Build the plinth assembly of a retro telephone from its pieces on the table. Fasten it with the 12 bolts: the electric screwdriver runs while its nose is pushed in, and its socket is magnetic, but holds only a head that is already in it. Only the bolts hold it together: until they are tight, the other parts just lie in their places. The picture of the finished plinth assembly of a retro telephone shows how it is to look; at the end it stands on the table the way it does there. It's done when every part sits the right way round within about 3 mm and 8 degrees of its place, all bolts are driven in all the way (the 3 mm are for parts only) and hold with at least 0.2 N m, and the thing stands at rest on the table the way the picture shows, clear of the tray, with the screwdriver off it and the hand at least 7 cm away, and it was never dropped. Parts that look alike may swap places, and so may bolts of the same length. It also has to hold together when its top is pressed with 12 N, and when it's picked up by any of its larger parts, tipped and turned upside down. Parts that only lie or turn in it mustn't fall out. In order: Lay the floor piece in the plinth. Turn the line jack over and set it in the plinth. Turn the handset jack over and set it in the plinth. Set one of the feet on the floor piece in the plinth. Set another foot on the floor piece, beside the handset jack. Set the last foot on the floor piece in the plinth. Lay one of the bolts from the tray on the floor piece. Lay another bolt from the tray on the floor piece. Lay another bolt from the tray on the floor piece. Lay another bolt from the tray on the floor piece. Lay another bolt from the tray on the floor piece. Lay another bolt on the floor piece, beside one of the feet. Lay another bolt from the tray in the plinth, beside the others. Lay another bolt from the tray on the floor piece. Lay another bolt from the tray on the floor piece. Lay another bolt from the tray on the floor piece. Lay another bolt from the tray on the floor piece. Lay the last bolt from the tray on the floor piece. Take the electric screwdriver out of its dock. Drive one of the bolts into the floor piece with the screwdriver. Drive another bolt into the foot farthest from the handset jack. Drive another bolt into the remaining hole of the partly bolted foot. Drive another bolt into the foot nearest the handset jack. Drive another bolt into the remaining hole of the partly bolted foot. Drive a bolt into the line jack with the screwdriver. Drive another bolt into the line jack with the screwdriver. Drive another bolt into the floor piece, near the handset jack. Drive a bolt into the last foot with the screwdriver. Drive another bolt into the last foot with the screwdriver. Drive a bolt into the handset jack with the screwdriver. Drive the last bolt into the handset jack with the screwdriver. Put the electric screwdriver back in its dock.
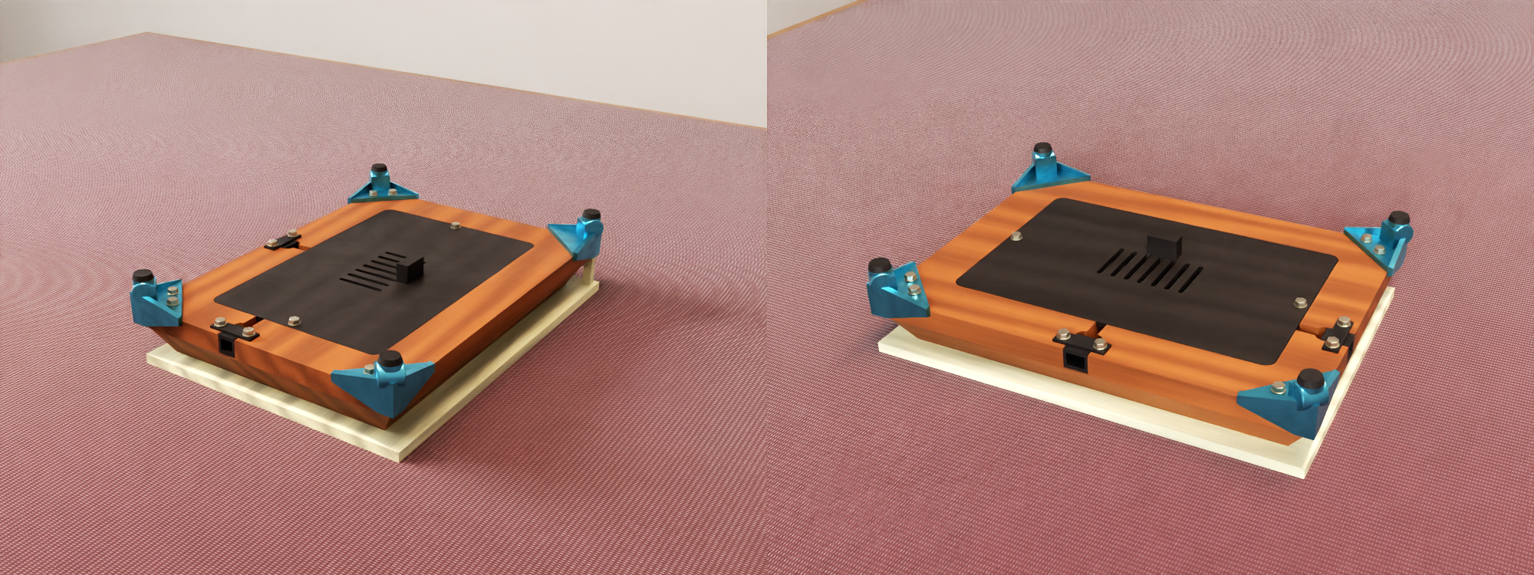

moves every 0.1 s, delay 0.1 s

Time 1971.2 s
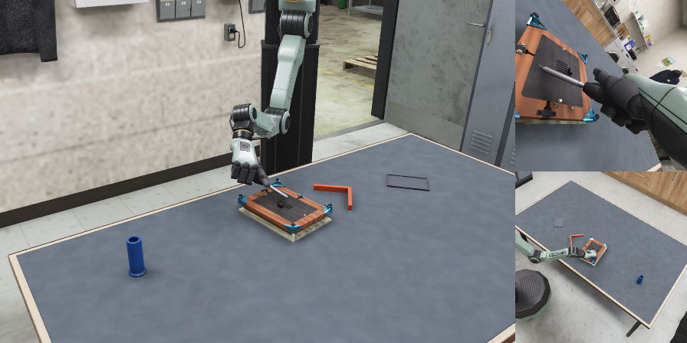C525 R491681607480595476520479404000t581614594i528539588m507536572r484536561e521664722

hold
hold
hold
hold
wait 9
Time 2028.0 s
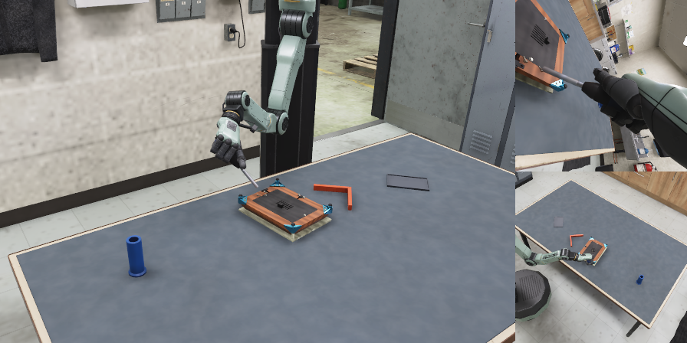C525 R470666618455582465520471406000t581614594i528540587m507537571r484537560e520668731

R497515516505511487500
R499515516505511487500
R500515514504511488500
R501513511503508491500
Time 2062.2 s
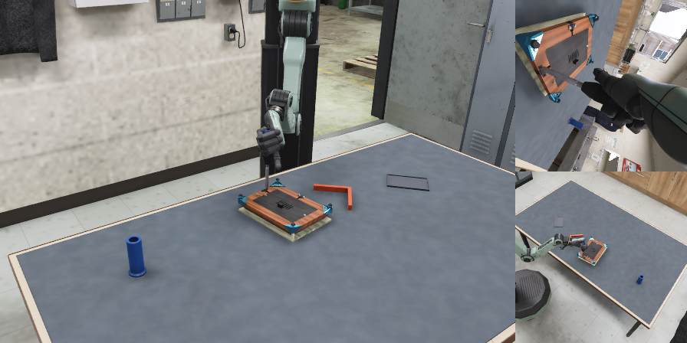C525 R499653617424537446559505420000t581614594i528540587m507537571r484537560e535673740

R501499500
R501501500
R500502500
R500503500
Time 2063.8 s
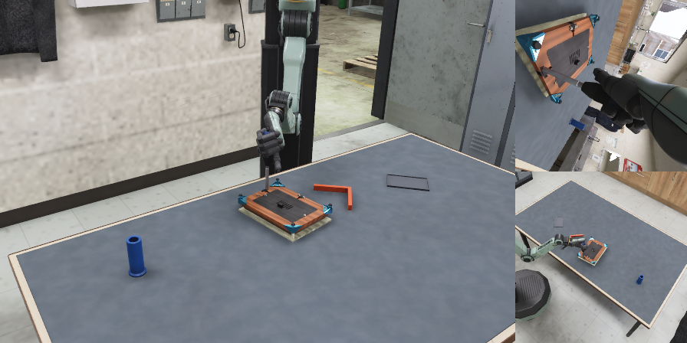C525 R498655617425538447559505420000t581614594i528540587m507537571r484537560e535673740

hold
R499504500
hold
R500504500
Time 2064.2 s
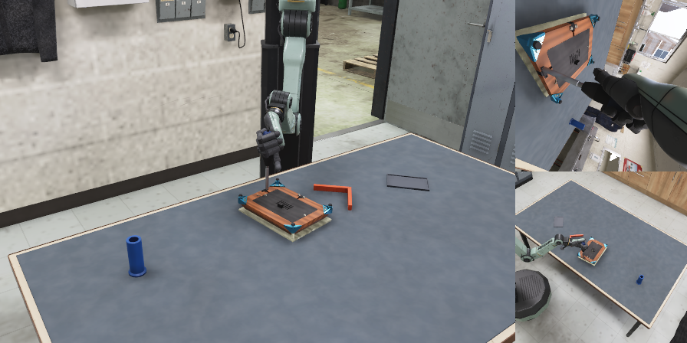C525 R498655617425538447559504420000t581614594i528540587m507537571r484537560e535673740

R500504500
R500505500
hold
hold
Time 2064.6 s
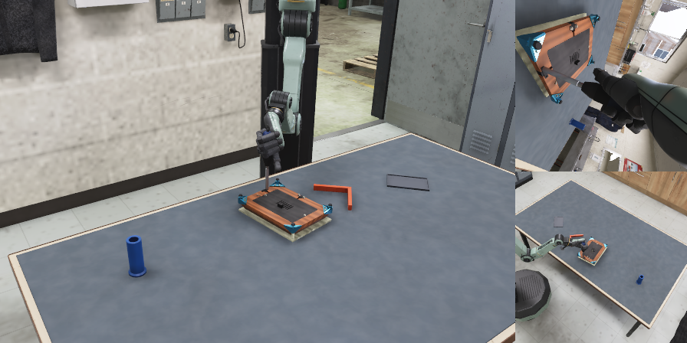C525 R498655617425538447559504420000t581614594i528540587m507537571r484537560e535673740

hold
hold
R500505500
hold
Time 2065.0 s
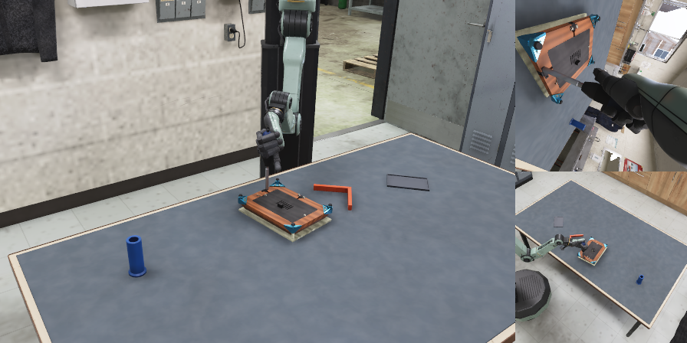C525 R498655617425538447559505420000t581614594i528540587m507537571r484537560e535673740

hold
hold
hold
R500504501
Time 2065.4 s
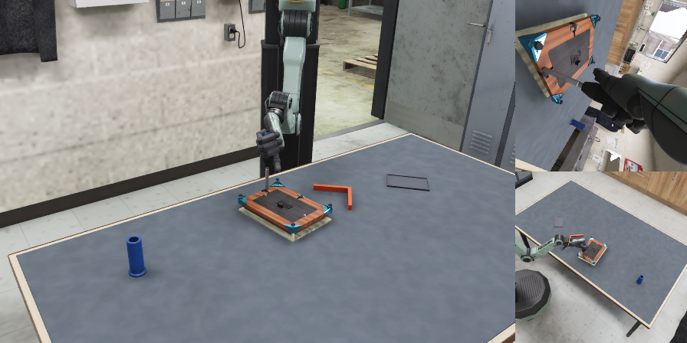C525 R498656617425538447559505420000t581614594i528540587m507537571r484537560e535673740

hold
hold
hold
hold
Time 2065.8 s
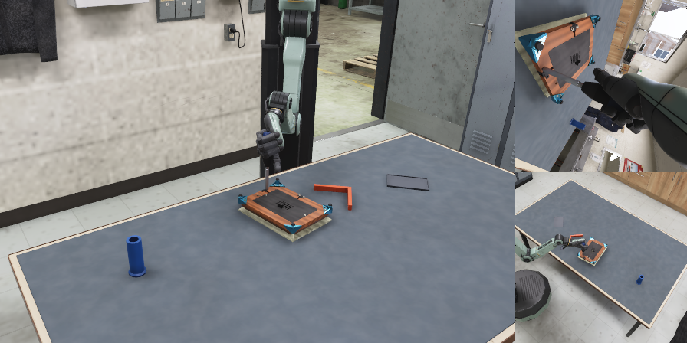C525 R498656617425538447559504420000t581614594i528540587m507537572r484537560e535674740

hold
R500504500
hold
hold
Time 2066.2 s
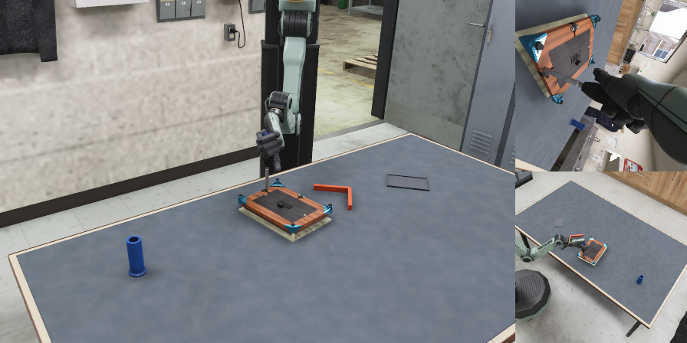C525 R498656617425538446559504420000t581614594i528540587m507537571r484537560e535674740

hold
hold
hold
hold
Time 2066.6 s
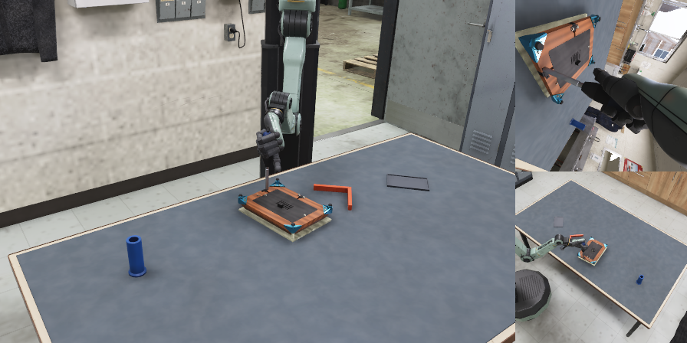C525 R498656617425538447559504420000t581614594i528540587m507537571r484537560e535674740

hold
hold
hold
hold
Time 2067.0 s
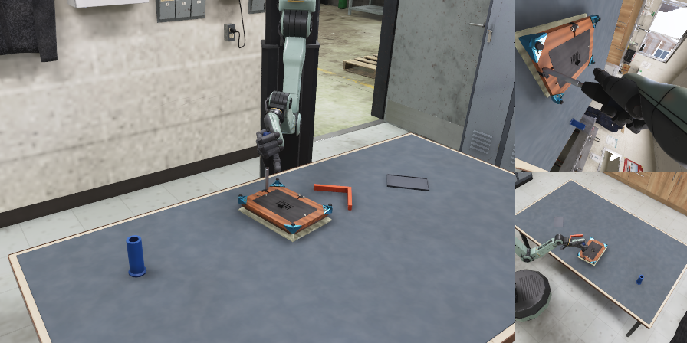C525 R498656617425538447559504420000t581614594i528540587m507537571r484537560e535674740

hold
hold
hold
hold
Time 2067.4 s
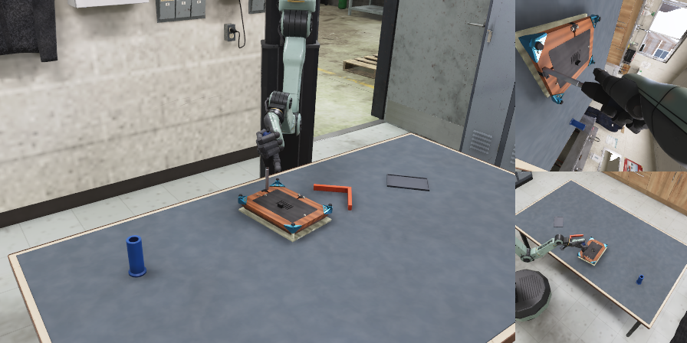C525 R498656617425538447559504420000t581614594i528540587m507537571r484537560e535674740

hold
hold
hold
hold
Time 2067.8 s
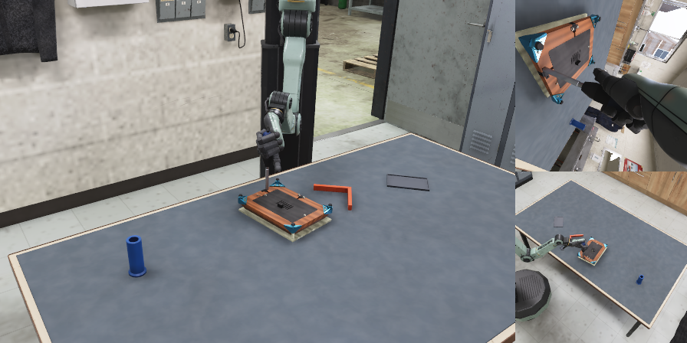C525 R498656617425538447559504420000t581614594i528540587m507537571r484537560e535674740

hold
hold
hold
hold
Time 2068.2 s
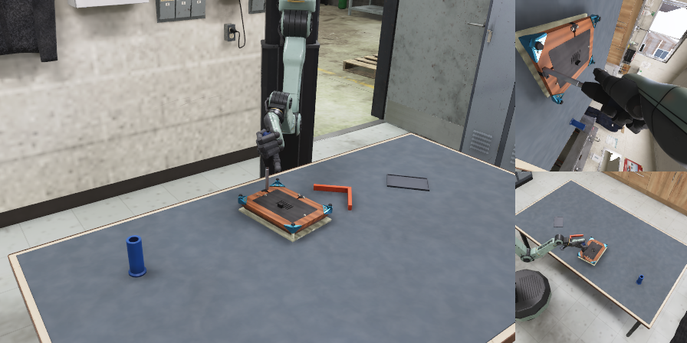C525 R498656617425538447559504420000t581614594i528540587m507537571r484537560e535674740

hold
hold
hold
hold
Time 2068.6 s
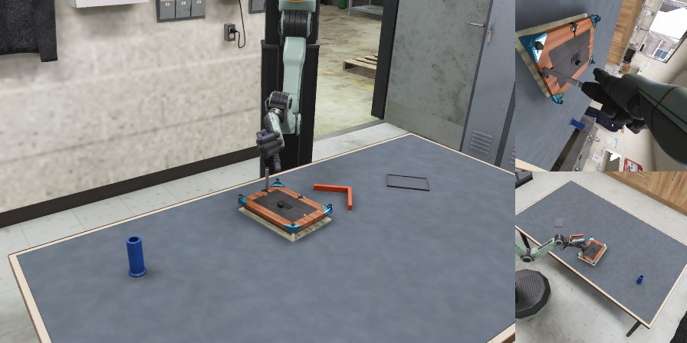C525 R498656617425538447559504420000t581614594i528540587m507537571r484537560e535674740

hold
hold
hold
hold
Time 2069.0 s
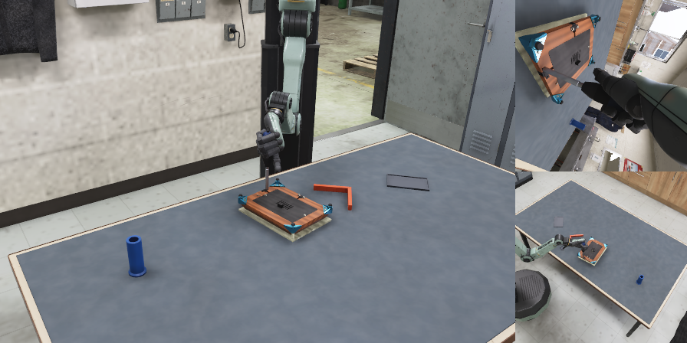C525 R498656617425538447559504420000t581614594i528540587m507537571r484537560e535674740

hold
hold
R500503500
R500501500
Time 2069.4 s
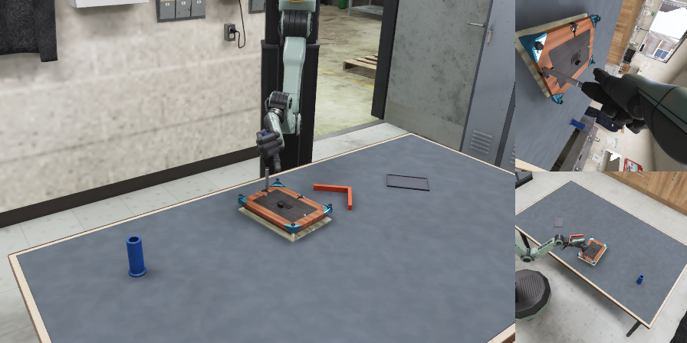C525 R498656617425538447559504420000t581614594i528540587m507537571r484537560e535674740

R500500500
R500499501
R498500501500500498500
R494501502499500495500
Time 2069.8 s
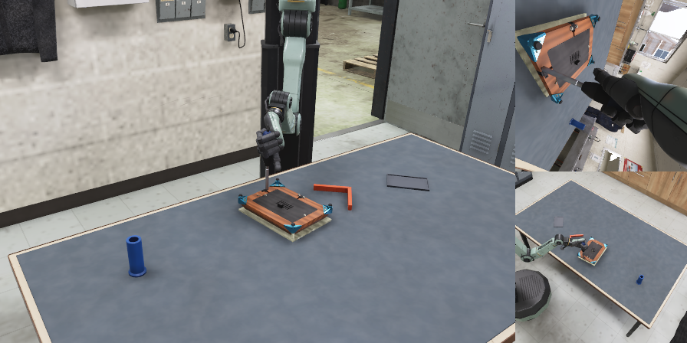C525 R498655617425538447559505420000t581614594i528540587m507537571r484537560e535673740

R490502503499500492500
R487503502498500489500
R485504502498500488500
R484505503498500487500
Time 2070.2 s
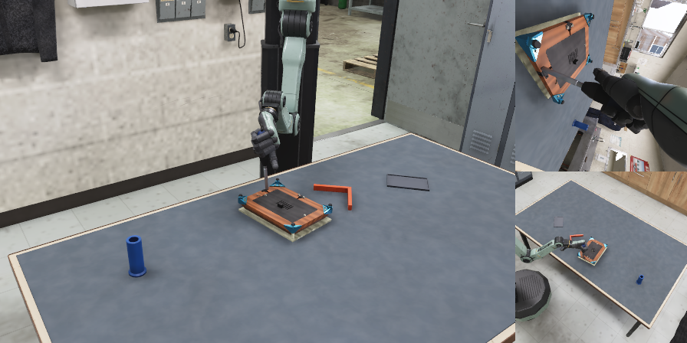C525 R495656617429545446559496420000t581614594i528540587m507537571r484537560e533673740

R484506503498500487500
R485506503498500487500
R487506503498500488500
R489505502498500490500
